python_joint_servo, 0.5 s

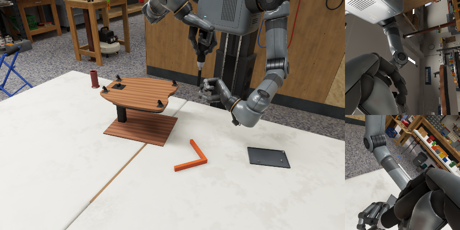R joints 71 12 -40 80 97 -92 -51, 484 160 1140, -5 8 -100, -60 80 9, 14, tips 6 32 121, 25 65 124, 6 60 123, -14 43 57. L joints 5 19 11 86 125 -99 -141, 483 155 981, 49 -87 -9, 69 45 -57, 0, tips 17 -41 107, 24 -52 109, 6 -44 66, -13 -42 59. Torso joints 739. Base. Camera 1197 638 1406, -64 -55 -54, -66 75 2
right.servo_j([1.236, 0.210, -0.695, 1.397, 1.695, -1.605, -0.897])
right.gripper.move(0.014)
right.move_thumb(0.006, 0.032, 0.121)
right.move_index(0.025, 0.065, 0.124)
right.move_middle(0.006, 0.060, 0.123)
right.move_ring(-0.014, 0.043, 0.057)
left.servo_j([0.082, 0.335, 0.184, 1.504, 2.178, -1.733, -2.461])
left.gripper.move(0.000)
left.move_thumb(0.017, -0.041, 0.107)
left.move_index(0.024, -0.052, 0.109)
left.move_middle(0.006, -0.044, 0.066)
left.move_ring(-0.013, -0.042, 0.059)
torso.move(0.739)
base.move(0.000, 0.000, 0.000)

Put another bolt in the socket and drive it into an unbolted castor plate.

right.servo_j([1.237, 0.210, -0.694, 1.399, 1.696, -1.606, -0.895])
right.gripper.move(0.000)
right.move_thumb(0.016, 0.063, 0.108)
right.move_index(0.024, 0.048, 0.118)
right.move_middle(0.006, 0.048, 0.118)
right.move_ring(-0.013, 0.042, 0.057)
left.servo_j([0.076, 0.349, 0.171, 1.521, 2.194, -1.714, -2.458])
left.move_thumb(0.019, -0.043, 0.106)
left.move_index(0.024, -0.048, 0.107)
